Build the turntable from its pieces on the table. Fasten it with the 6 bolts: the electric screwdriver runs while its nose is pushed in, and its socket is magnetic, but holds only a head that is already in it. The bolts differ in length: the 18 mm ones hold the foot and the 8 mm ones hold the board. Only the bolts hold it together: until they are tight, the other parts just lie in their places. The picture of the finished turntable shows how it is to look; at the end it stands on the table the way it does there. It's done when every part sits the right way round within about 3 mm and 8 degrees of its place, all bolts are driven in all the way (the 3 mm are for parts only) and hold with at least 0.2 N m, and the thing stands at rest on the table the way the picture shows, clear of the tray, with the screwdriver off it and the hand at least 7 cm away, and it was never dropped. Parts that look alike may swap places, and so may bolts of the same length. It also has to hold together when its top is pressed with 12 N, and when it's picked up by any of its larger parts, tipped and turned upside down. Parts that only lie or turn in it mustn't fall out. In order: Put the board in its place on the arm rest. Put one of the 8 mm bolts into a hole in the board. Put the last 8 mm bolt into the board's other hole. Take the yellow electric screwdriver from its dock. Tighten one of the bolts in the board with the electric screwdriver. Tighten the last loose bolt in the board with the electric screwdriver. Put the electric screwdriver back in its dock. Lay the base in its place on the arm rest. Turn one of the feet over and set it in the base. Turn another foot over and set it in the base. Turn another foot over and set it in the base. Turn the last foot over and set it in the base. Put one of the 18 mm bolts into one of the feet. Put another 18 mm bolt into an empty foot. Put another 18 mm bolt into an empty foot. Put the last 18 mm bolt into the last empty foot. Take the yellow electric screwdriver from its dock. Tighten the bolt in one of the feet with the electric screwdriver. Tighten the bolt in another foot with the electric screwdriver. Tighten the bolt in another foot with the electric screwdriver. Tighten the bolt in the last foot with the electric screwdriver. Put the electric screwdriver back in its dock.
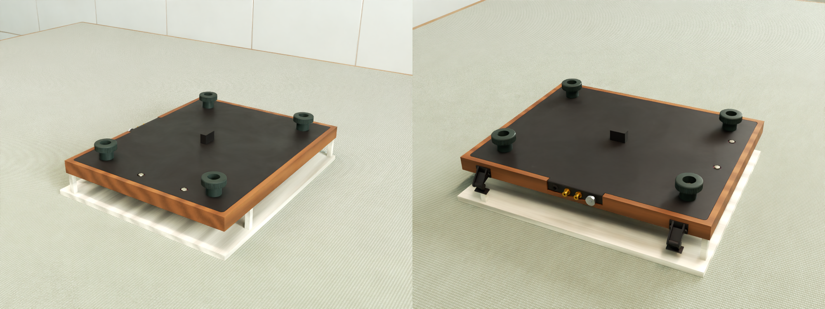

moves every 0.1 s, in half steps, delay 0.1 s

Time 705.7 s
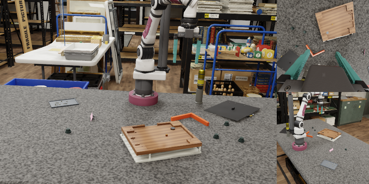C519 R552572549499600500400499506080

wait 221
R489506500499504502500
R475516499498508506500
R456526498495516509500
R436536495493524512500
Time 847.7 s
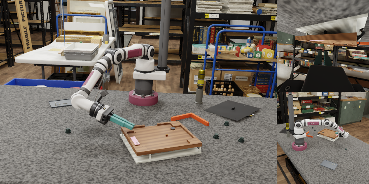C519 R501634517591530473529498596006

R502528494
R501516498
hold
hold
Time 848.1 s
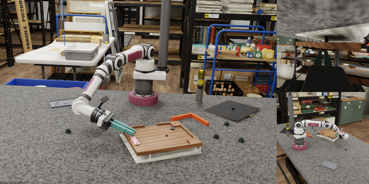C519 R502638515591529471531496595006

hold
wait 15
R500502500499500502500
R500502500499500504500
R499502497
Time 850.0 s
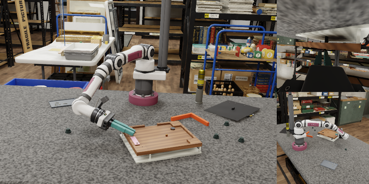C519 R501639515591530471531497595006

R499502497499500502500
hold
hold
hold
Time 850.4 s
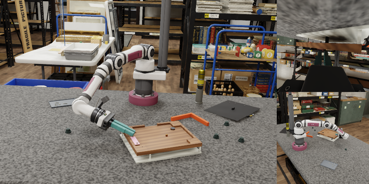C519 R501639515591531471531498595006

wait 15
R500502500
hold
R500502500
R500502500
R500502500
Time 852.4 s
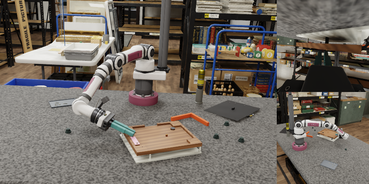C519 R501639515591531471531498595006

R500502500
R500502500
R500502500
R500502500
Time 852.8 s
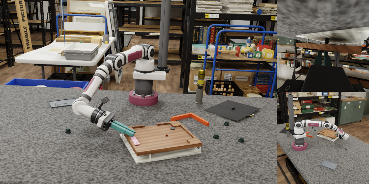C519 R501640515591531471531498595006

R500502500
R500502500
R500502500
R500504500
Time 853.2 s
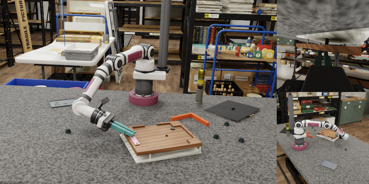C519 R501640515591531471531498595006

hold
hold
R500502500
hold
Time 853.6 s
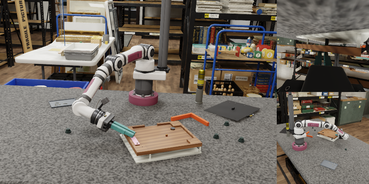C519 R501641515591531471531498595006

R501504498
hold
hold
hold
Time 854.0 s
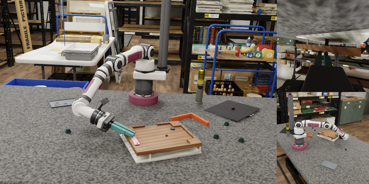C519 R501641515591530471531498595006

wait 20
R501504498499500502514
R501504498499500502505
R501502498
hold
hold
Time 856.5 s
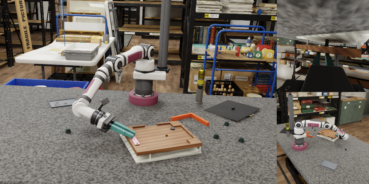C519 R501641515591531471531498595011

hold
R500498500
R499490502
R495478502
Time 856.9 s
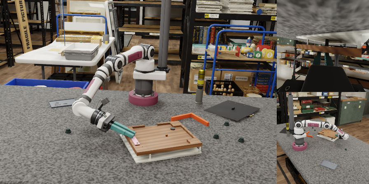C519 R501641515591531471531498595011

R480472507
R468468511
R467470513
R472476511
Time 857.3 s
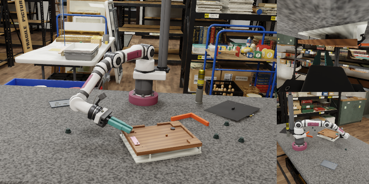C519 R497635516591531471531498595011

R485488505
R497496501
hold
hold
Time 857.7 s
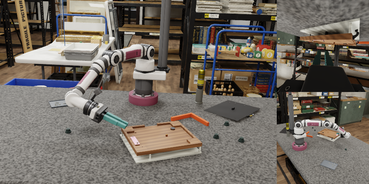C519 R494632518591531471531498595011

R500500500
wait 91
R506496507497496503500
R517492517490490509500
R526488527482484513500
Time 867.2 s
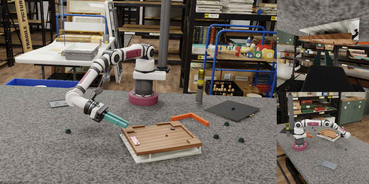C519 R495632519591532472529501596011

R530484535479478516540
R532480540479474516540
R533480543477472515540
R534480545477472515540
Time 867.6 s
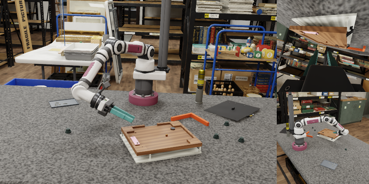C519 R501628526590538481513518598035

R534480545478470513528
R534482545477470510500
R532484544477470509500
R532482544477468509500
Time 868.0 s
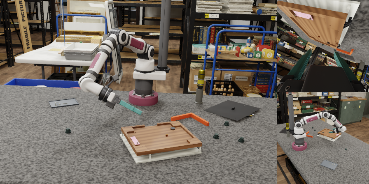C519 R508624535589544492491536593070

R532482544477468509500
R532482544478468507500
R533482543478468507500
R533482543477470504500
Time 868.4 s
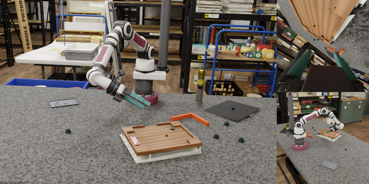C519 R514620544587549504468549581070

R532482544477470504500
R530484544477468504500
R531486542477468504500
R531486542478468502500
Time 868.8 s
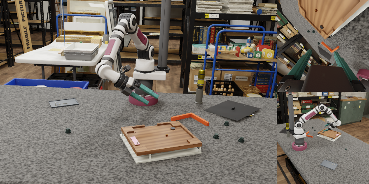C519 R521617553583554514450561562070

R531486542478468500500
R531486542478468500500
R531484542478468500500
R530482539478468500500
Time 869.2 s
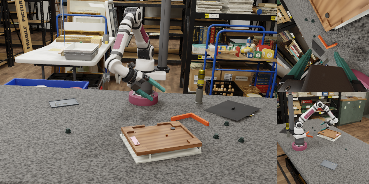C519 R528613562578558523438569538070

R530484539478468500500
R529486541481468499500
R529486541479468499500
R532486540479468499500
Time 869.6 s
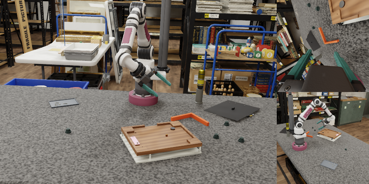C519 R535610570572563531432573511070

R534484541480468497500
R533486543480466497500
R532486540480466497500
R532486540481468495500
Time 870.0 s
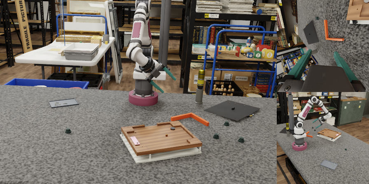C519 R542607579564567537434573483070

R532486540481468495500
R531488537481468493500
R530490539481466493500
R530492539481466493500
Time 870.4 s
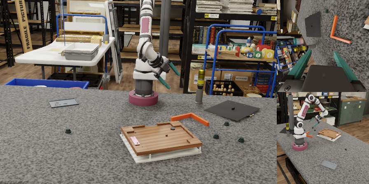C519 R550604588558570541444571457070

R528490539483468494500
R528490539483468494500
R529490537483468494500
R529490537484468492500
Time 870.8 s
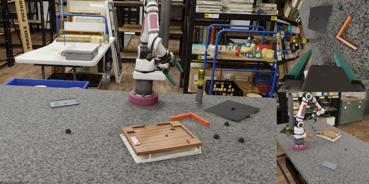C519 R556601597550574545460566436070

R528490539484468492500
R530490539484466492500
R530490539485466490500
R530490539485468490500
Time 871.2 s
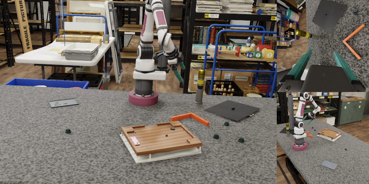C519 R563599605543577547482558420070

R528490539485468490500
R528492539485466490500
R528492539486466491500
R528492539487466489500
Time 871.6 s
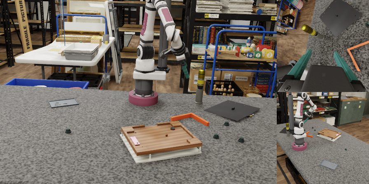C519 R569597614536580547507548413070

R530494539487466489500
R530492539487468489500
R530492539487468489500
R529494537487466489500
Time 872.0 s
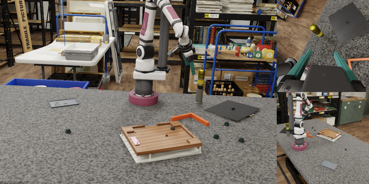C519 R575596623530583547532538413070

R529494537488466487500
R529492537490466488500
R528492539489466489500
R528492539490466488500
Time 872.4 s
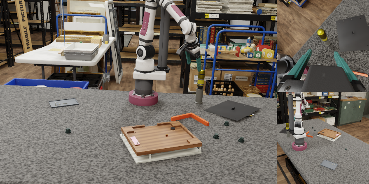C519 R581594632525585546557526422070

R530494539490466488500
R531494537490466488500
R528496539490466488500
R527496536490466488500
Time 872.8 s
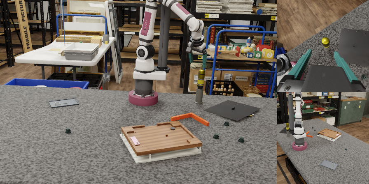C519 R587593641520587545577514438070

R526496538492466488500
R528496539493464489500
R529496537493464489500
R524508528493472491500
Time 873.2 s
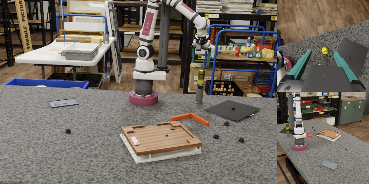C519 R593592650515589543591504460070

R515526516496484494500
R508524507
R503512503
hold
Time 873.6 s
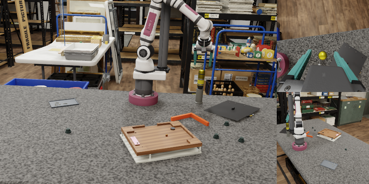C519 R595596653513590542595500470070

hold
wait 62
R501506498
R501522498
R501540498
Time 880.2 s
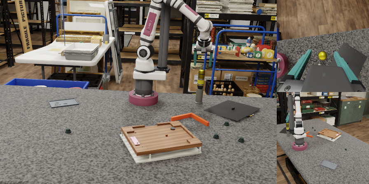C519 R595597653513590542595500470070

R503552497
R503558497
R501560498
R499558497
